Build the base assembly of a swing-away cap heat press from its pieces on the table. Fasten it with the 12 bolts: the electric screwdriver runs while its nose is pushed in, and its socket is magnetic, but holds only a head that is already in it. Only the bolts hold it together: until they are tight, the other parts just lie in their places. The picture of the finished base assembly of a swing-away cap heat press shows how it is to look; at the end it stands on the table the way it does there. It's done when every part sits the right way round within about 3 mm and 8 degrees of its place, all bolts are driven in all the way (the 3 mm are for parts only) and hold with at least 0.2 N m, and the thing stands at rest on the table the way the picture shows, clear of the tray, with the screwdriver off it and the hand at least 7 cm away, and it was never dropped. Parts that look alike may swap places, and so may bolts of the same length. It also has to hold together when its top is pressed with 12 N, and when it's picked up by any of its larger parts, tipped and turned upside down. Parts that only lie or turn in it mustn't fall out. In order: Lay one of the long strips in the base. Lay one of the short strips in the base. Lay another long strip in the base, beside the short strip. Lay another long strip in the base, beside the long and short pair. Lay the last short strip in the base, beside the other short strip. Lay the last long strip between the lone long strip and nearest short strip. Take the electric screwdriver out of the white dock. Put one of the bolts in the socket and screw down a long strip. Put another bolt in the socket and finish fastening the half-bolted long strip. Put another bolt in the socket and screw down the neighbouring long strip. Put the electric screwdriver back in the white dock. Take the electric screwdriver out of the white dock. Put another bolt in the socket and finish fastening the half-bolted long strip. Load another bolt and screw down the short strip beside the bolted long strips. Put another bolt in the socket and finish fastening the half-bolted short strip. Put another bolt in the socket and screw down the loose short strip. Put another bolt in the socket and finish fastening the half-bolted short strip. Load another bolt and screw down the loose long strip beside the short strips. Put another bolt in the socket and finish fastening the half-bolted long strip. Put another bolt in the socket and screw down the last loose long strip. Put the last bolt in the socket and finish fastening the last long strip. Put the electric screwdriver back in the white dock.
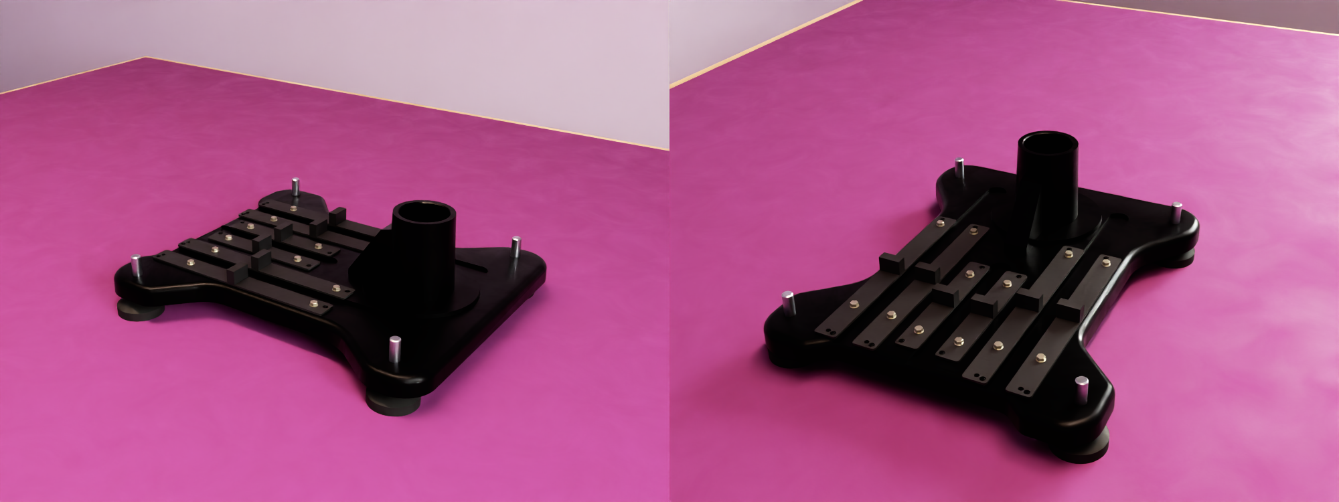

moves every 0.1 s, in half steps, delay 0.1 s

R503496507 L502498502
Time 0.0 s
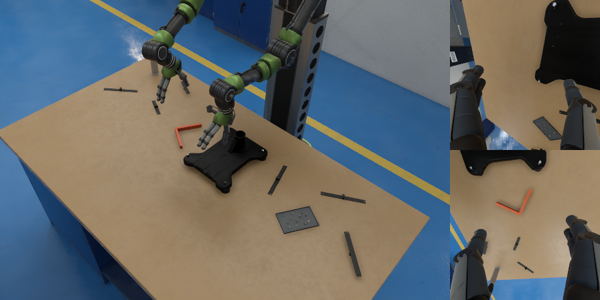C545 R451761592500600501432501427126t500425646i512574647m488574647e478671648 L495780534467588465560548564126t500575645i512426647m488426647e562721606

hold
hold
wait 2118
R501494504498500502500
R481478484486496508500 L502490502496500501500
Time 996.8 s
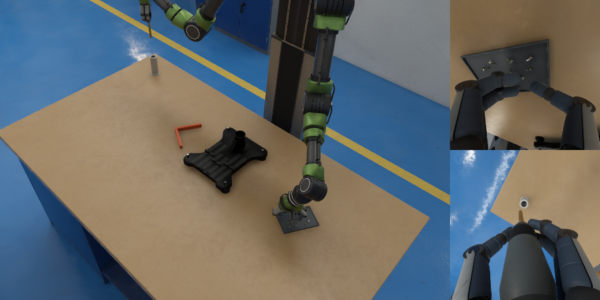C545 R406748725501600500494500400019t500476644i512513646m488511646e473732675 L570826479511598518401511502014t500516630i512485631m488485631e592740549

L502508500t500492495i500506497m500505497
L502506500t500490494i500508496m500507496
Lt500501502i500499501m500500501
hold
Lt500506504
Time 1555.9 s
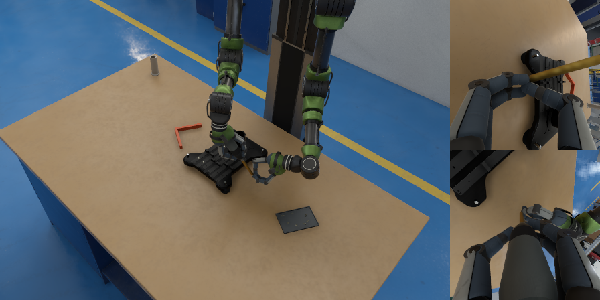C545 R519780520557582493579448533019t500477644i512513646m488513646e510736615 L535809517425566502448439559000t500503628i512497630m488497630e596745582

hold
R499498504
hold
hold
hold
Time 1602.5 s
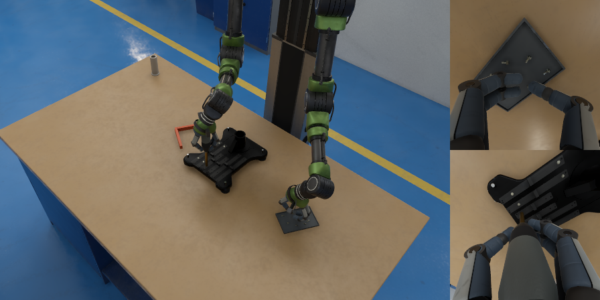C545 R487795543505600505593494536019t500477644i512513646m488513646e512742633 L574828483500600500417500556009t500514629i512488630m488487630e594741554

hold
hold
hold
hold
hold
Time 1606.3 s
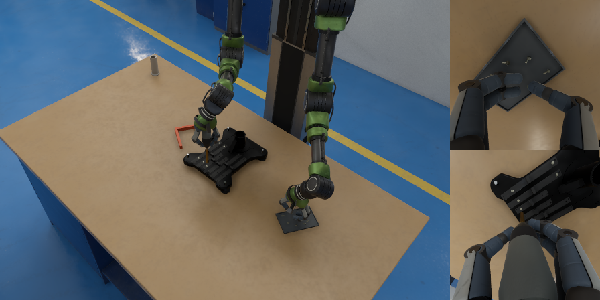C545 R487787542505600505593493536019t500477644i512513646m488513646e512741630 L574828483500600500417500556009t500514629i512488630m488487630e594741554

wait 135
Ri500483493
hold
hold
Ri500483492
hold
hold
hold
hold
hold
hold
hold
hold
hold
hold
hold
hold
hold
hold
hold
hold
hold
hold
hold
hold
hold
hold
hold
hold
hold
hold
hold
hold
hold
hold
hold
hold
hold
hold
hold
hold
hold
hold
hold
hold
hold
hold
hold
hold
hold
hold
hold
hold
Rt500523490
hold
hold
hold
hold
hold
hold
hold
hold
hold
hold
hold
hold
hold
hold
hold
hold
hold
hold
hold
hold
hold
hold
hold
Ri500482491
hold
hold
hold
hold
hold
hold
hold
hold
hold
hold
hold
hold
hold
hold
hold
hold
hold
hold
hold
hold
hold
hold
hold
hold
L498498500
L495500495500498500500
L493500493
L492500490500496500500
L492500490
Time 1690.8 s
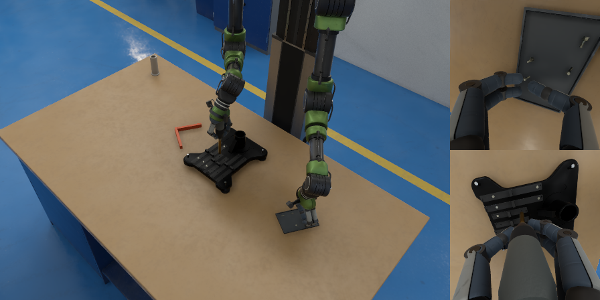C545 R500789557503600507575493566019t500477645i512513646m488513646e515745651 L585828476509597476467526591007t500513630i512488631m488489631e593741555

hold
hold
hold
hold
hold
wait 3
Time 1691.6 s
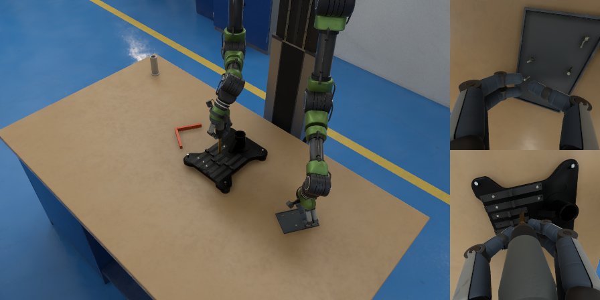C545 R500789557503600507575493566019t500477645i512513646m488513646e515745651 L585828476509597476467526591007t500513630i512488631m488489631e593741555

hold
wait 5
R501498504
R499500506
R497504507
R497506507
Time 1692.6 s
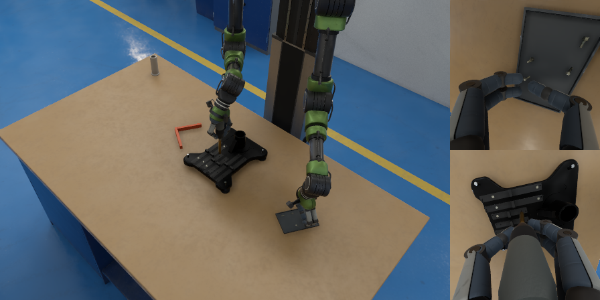C545 R500789558503600507575493566019t500477645i512513646m488513646e515745651 L585828476509597476467526591007t500513630i512488631m488489631e593741555

R497506506
R500504502
R500504502
hold
R500502502
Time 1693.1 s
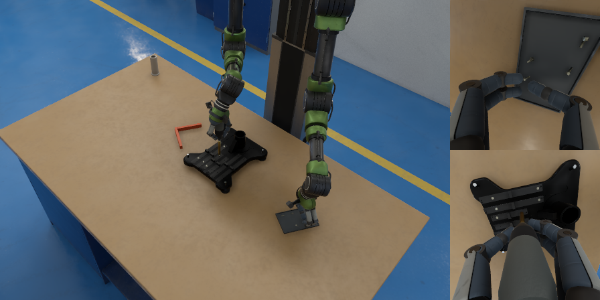C545 R500791558503600507575493566019t500477645i512513646m488513646e515745652 L585828476509597476467526591007t500513630i512488631m488489631e593741555

R500502502
R500504502
R499504504
R499504504
R499504504
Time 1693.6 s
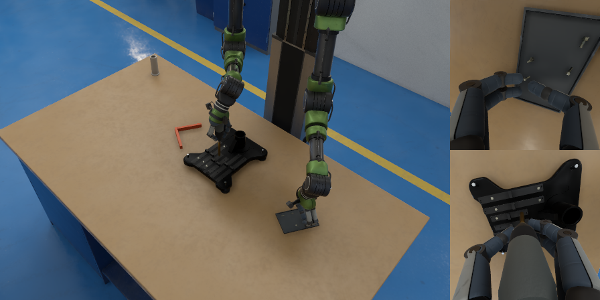C545 R500792558503600507575493566019t500477645i512513646m488513646e515745652 L585828476509597476467526591007t500513630i512488631m488489631e593741555

hold
R502502502
R501502504
R500496502
R499496504
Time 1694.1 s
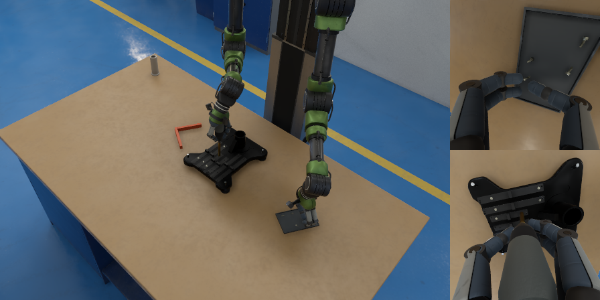C545 R500793558503600507575493566019t500477645i512513646m488513646e515745652 L585828476509597476467526591007t500513630i512488631m488489631e593741555

hold
hold
hold
hold
hold
hold
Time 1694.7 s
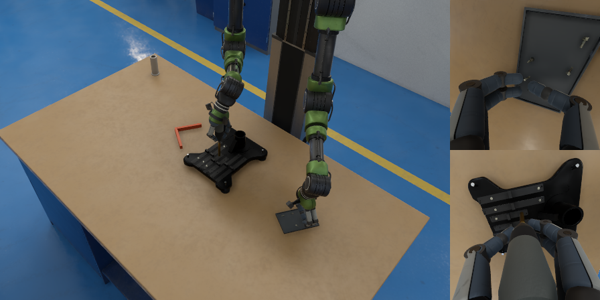C545 R500793558503600507575493566019t500477645i512513646m488513646e515745652 L585828476509597476467526591007t500513630i512488631m488489631e593741555

hold
hold
hold
hold
hold
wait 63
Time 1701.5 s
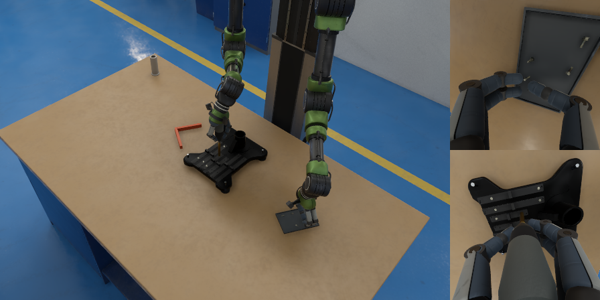C545 R500793558503600507575493566019t500477645i512513646m488513646e515745652 L585828476509597476467526591007t500513630i512488631m488489631e593741555

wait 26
Ri500484493
hold
hold
hold
hold
hold
hold
hold
hold
hold
R500500502
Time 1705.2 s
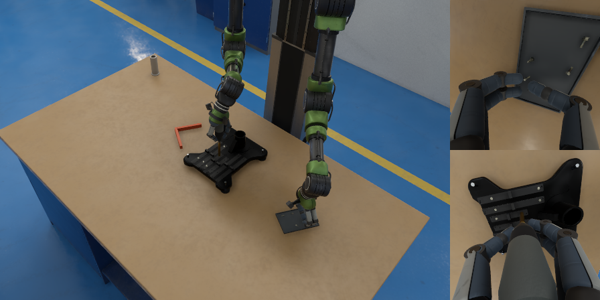C545 R500793558503600507575493566019t500477645i512513646m488513646e515745652 L585828476509597476467526591007t500513630i512488631m488489631e593741555

R500504502
R500510502
R499514504
hold
R499512504
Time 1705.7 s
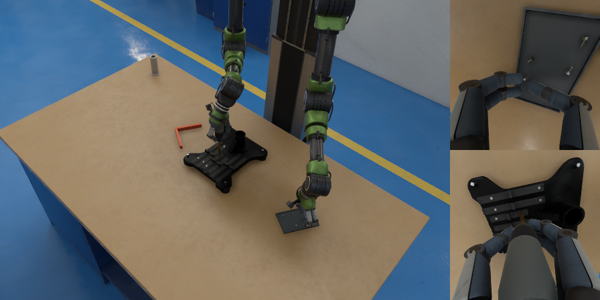C545 R500794558503600507575493566019t500477644i512513646m488513646e515745652 L585828476509597476467526591007t500513630i512488631m488489631e593741555

R501512504
R501512504
R501514506i500483492
hold
R499514506
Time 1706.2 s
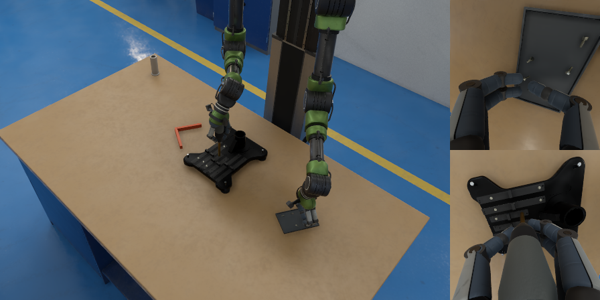C545 R500794558503600507575493566019t500477644i512513646m488513646e515744652 L585828476509597476467526591007t500513630i512488631m488489631e593741555

hold
R499516506
hold
R501514506t500523491
Rt500523490m500480491
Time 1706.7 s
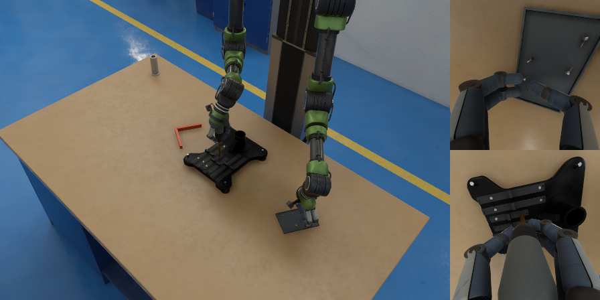C545 R500794558503600507575493566019t500477644i512513646m488513646e515745652 L585828476509597476467526591007t500513630i512488631m488489631e593741555

hold
R501516506
hold
hold
hold
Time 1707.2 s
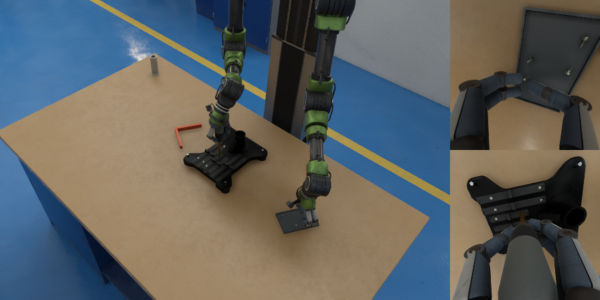C545 R500795558503600507575493566019t500477644i512513646m488513646e515745652 L585828476509597476467526591007t500513630i512488631m488489631e593741555

hold
hold
hold
hold
R499516506
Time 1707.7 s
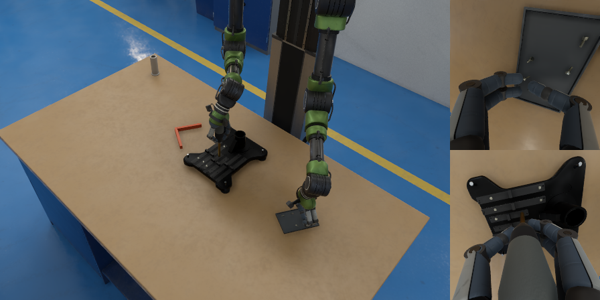C545 R500795558503600507575493566019t500477644i512513646m488513646e515745652 L585828476509597476467526591007t500513630i512488631m488489631e593741555

hold
hold
hold
hold
hold
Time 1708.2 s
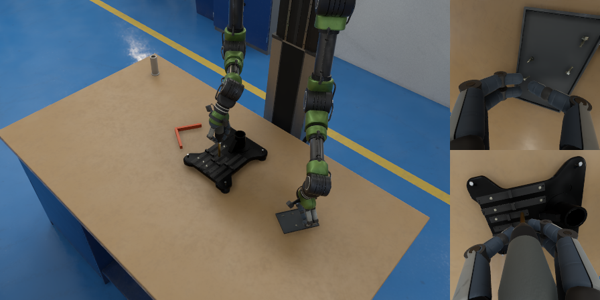C545 R500795558503600507575493566019t500477644i512513646m488513646e515745652 L585828476509597476467526591007t500513630i512488631m488489631e593741555

hold
hold
R501516506
hold
hold
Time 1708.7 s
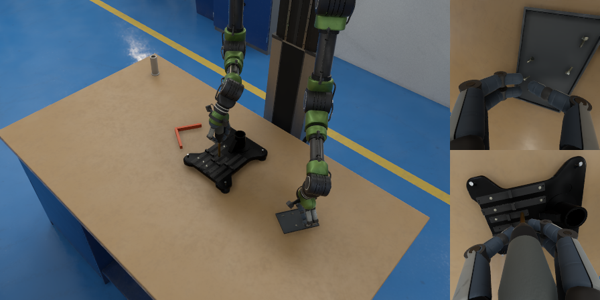C545 R500795558503600507575493566019t500477644i512513646m488513646e515745652 L585828476509597476467526591007t500513630i512488631m488489631e593741555

hold
hold
hold
hold
hold
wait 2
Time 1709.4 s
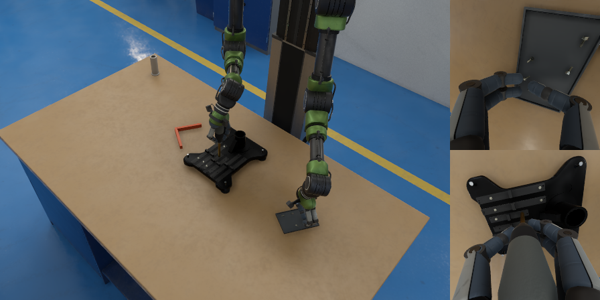C545 R500795558503600507575493566019t500477644i512513646m488513646e515745652 L585828476509597476467526591007t500513630i512488631m488489631e593741555

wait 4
R501510506
R501506506
R499500506
R499494504
R499486506
R501480504
R504470501t500524490
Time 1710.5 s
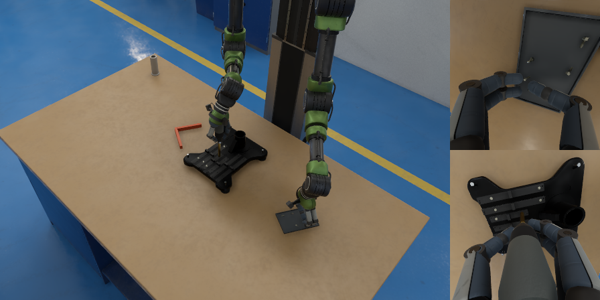C545 R500794558503600507575493566019t500477644i512513646m488513646e515745652 L585828476509597476467526591007t500513630i512488631m488489631e593741555

R507462497
R509464494
R507472493
R505482497
hold
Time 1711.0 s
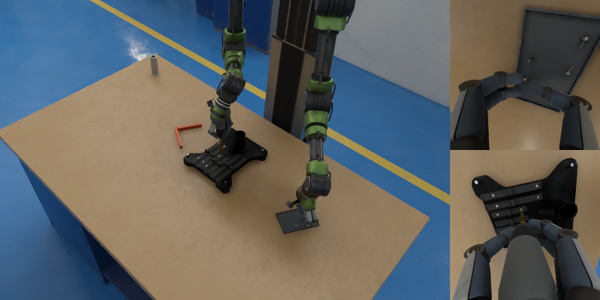C545 R501788557503600507575493566019t500477644i512513646m488513646e515744650 L585828476509597476467526591007t500513630i512488631m488489631e593741555

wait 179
Ri500484493
Rm500479490
hold
hold
hold
hold
hold
hold
hold
hold
hold
hold
hold
hold
hold
hold
hold
hold
hold
hold
hold
hold
hold
hold
Ri500483492
hold
hold
hold
hold
hold
hold
hold
hold
hold
hold
hold
hold
hold
hold
hold
hold
hold
hold
hold
hold
hold
hold
hold
hold
hold
hold
hold
hold
hold
hold
hold
hold
hold
hold
hold
hold
hold
hold
hold
hold
hold
hold
hold
hold
hold
hold
hold
hold
hold
hold
hold
hold
hold
hold
hold
hold
hold
hold
hold
hold
hold
hold
hold
hold
hold
hold
hold
hold
hold
hold
hold
hold
hold
hold
hold
hold
hold
hold
hold
hold
hold
hold
hold
hold
hold
hold
hold
hold
hold
hold
hold
hold
hold
hold
hold
hold
L498498502
L494498501500502500500
L490500498
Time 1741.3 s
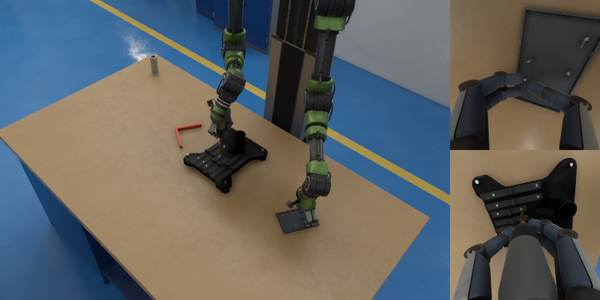C545 R501787557503600507575493566019t500477644i512513646m488513646e515744650 L585828476509597476467526591007t500513630i512488631m488489631e593741555

L488500498500502500500
L488502498500502500500
L488502498500504500500
L489502496
L487500495
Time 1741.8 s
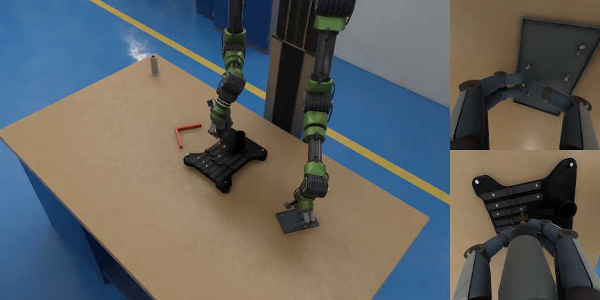C545 R501787557503600507575493566019t500477644i512513646m488513646e515744650 L582829475509597476468526591007t500513630i512488631m488489631e592741553

L486502497498502500500
L488504498498504500500
L490506498500504500500
L494506499500504500500
L496506501
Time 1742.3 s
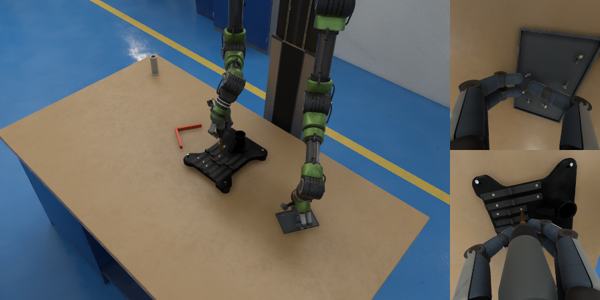C545 R501787557503600507575493566019t500477644i512513646m488513646e515744650 L580830474508597475471526592007t500513630i512488631m488489631e591740551

L500506502
L500506502
hold
L500504502
L500498502
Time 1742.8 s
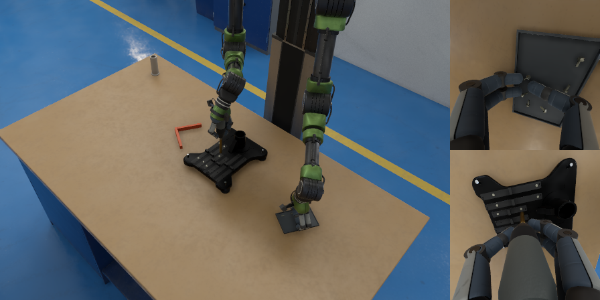C545 R501787557503600507575493566019t500477644i512513646m488513646e515744650 L579831473508597475472526592007t500512629i512488631m488489631e591740550

hold
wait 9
L502500502
L502504502500500502500
hold
L502504502
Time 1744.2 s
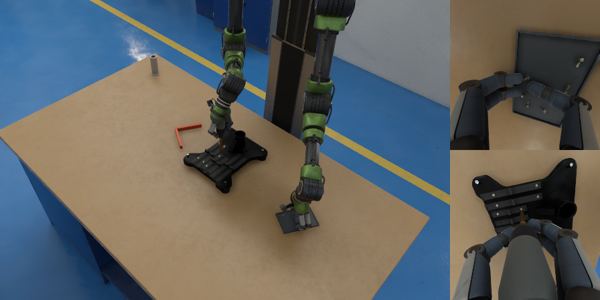C545 R501787557503600507575493566019t500477644i512513646m488513646e515744650 L579832474507597475472526592006t500512629i512488631m488489631e591740550

Lt500502501
Lt500502502
Lt500497502i500505500m500505500
Lt500497501
Lt500496501i500505500m500505500
Lt500496501i500505500m500504500
Lt500498500i500502499m500502499
